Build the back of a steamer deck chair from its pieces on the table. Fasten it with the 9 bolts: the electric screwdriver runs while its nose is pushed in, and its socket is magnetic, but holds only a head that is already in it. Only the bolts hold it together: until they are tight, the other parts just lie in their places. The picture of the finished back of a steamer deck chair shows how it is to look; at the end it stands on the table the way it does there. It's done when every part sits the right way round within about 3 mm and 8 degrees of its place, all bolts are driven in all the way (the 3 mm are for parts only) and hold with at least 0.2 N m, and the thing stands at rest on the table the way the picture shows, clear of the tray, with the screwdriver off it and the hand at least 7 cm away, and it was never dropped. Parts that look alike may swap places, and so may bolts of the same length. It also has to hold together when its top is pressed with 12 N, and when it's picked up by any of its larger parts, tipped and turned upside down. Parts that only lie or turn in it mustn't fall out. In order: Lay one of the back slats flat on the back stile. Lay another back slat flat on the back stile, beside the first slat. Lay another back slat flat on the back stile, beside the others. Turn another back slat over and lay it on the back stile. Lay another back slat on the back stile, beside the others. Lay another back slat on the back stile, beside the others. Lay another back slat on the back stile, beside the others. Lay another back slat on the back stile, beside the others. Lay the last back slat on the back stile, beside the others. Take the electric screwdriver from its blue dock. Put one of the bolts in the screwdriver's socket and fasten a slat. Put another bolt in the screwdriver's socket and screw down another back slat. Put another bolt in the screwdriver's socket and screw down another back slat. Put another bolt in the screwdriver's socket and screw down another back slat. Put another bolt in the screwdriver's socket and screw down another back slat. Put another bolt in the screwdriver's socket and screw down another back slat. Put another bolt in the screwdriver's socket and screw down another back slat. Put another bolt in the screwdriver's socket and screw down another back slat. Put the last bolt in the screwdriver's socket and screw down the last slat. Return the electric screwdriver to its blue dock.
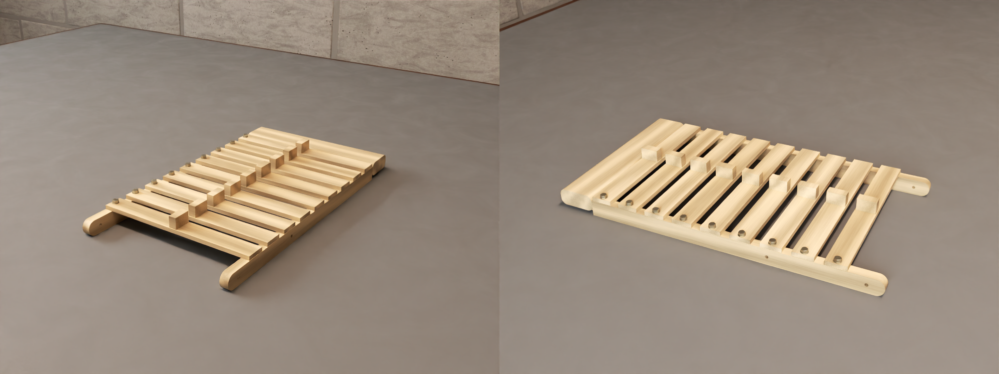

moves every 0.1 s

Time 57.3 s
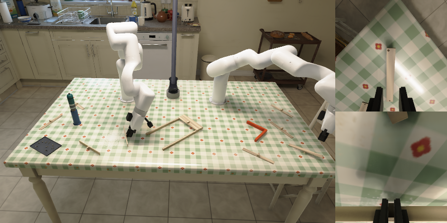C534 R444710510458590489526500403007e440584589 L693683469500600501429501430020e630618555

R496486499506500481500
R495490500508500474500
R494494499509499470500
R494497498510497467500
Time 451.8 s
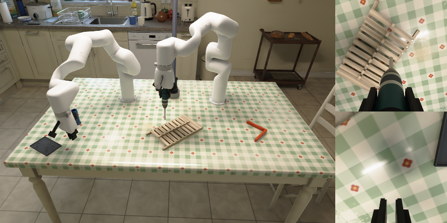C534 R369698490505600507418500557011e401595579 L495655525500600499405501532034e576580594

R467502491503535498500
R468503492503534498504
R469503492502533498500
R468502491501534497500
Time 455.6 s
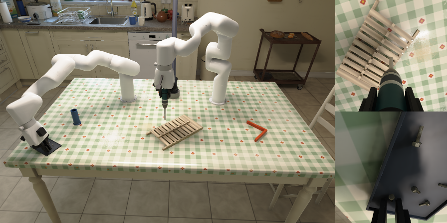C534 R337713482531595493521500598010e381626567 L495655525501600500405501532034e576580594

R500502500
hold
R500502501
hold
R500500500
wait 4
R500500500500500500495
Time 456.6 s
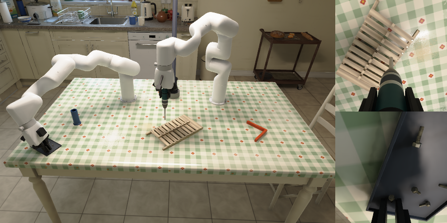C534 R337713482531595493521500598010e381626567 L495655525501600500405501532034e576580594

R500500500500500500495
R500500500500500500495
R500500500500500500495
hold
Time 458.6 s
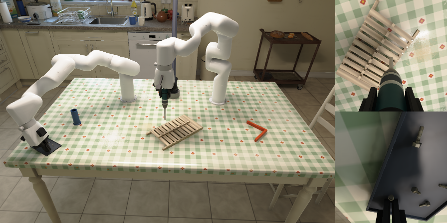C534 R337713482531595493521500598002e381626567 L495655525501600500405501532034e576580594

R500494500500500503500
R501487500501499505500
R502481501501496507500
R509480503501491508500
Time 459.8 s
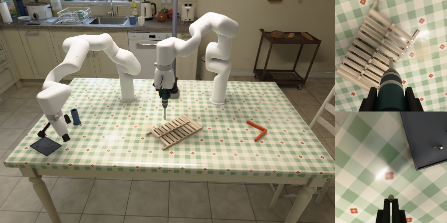C534 R365701490508599507433500574002e399599575 L495655525501600500405501532034e576581593

R536497511498465502500
R536496511497465502500
R535497511497466502500
R536497510497465501500
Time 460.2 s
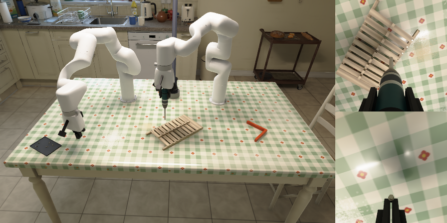C534 R380699494501600505405500530002e405591582 L495655525501600500405501532034e576581593

R535496508497466500500
R535495508497466500500
R537495509496466499500
R538495510496465499500
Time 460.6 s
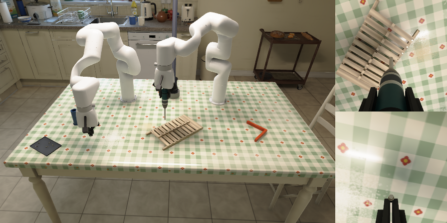C534 R396697498500600500402500479002e411586588 L495655525501600500405501532034e576581594

R536495511497466499500
R537495510497465498500e508492515
R536497509497465497500
R536497508498465497500
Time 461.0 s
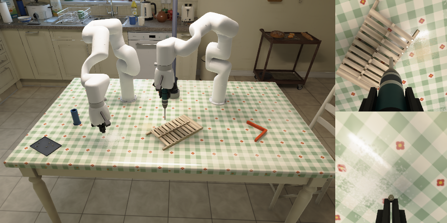C534 R412695502504600496426500433002e415582595 L495655525501600500405501532034e576581594

R537496508498465497500
R536496509498465497500
R535497510498466496500
R538497509499467495500
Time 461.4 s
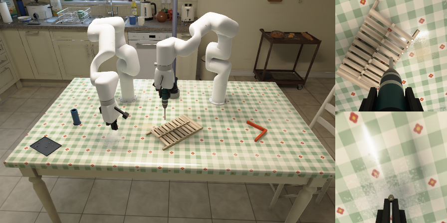C534 R427694505510599497468500405002e419580598 L495655525501600500405501532034e576581594

R540499510499468493500
R542500510499471487500
R545502511500476480500
R547505512502481475500e479508486
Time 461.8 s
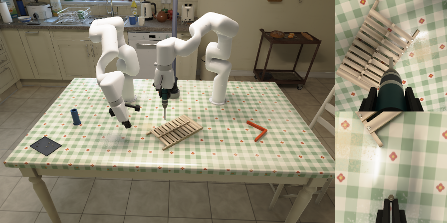C534 R446694509532595503508501400002e419581598 L495655525501600499405501532034e576580594

R551506514504483471500
R552506514506485468500
R553505514508485468500
R549505514509487471500
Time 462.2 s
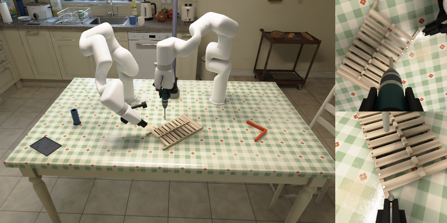C534 R468697515566572522531500405002e404589587 L495655525500600499405501532034e576580594

R547506514510488474500
R539508512508491481500
R532510512506494488500
R524510510503498494500
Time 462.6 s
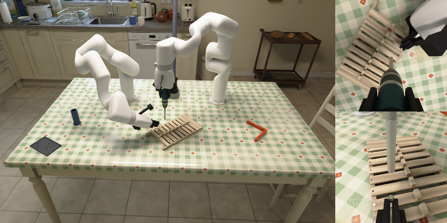C534 R484700520578551537542500409002e395604573 L495655525501600499405501532034e576580594

R520511510
R514509508500500500500
R510506507
R504503502
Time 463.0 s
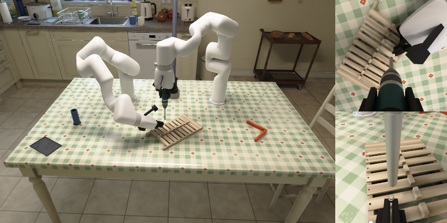C534 R490703523578550537543500410002e395607570 L495655525501600500405501532034e576580594

hold
R500500500
hold
hold
R500500500
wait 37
L498502500
L496504499
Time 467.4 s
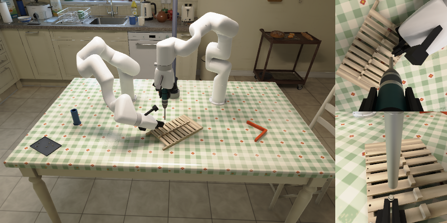C534 R490704523578550537543500410002e396607570 L495655525500600499405501532034e576581593

L496506500
L497504500
R500499500 L498503500
L500504500
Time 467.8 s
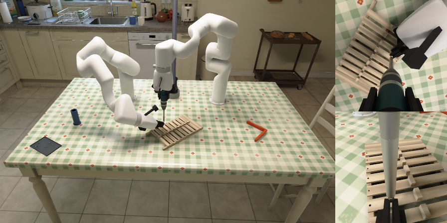C534 R490703523578550537543500410002e396607570 L494658525501600500405501532034e575581592

L500503500
L500503500
hold
hold
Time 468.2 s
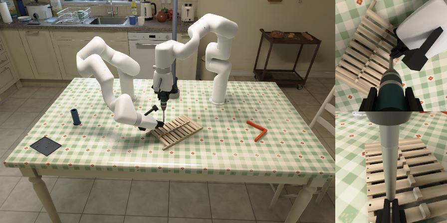C534 R490704523578550537543500409002e396607570 L493659525500600500405501532034e575581592

hold
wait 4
L500500500500494500500
L501499500500477500500
L501499500500461500500
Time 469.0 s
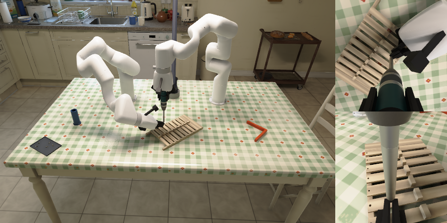C534 R490703523578550537543500410002e396607570 L494659525501600500402501518034e575581592

L501499500500454500500
L500499500500454500500
L500499500499454500500
L500499500499454500500
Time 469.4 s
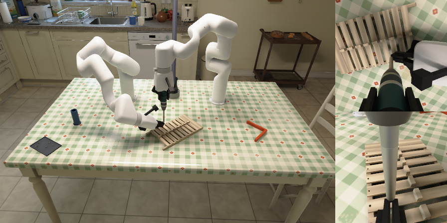C534 R490703523578550537543500410002e396607570 L494659525501600499412500452034e575581593

L501499500500464500500
L500499500500491500500
L500499500500512500500
L500499500500511500500
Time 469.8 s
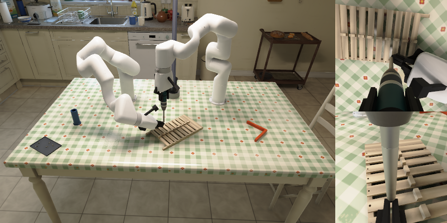C534 R490703523578550537543500410002e396607570 L494659525501600499425500434034e575581593

hold
hold
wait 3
L500498500
L500496500
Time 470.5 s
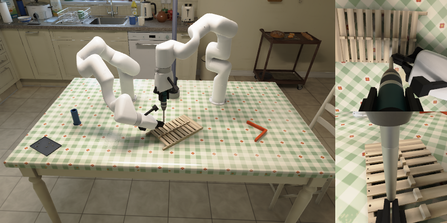C534 R490703523578550537543500410002e396607570 L494659525500600499423500436034e575581593

L500493500
L502489500
L503488502
L504493502
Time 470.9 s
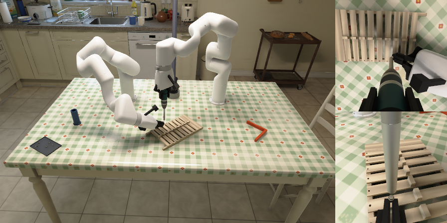C534 R490703523578550537543500410002e396607570 L495655525500600499423500436034e576580594

R500501500 L503500502
hold
L501500500
hold
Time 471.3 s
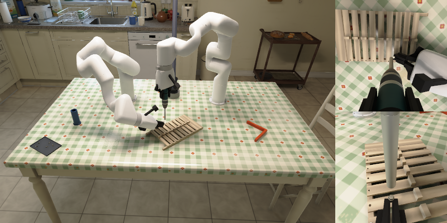C534 R490704523578550537543500410002e396607569 L496655526500600499423500436034e576580595

hold
hold
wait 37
L499499500
L497501499
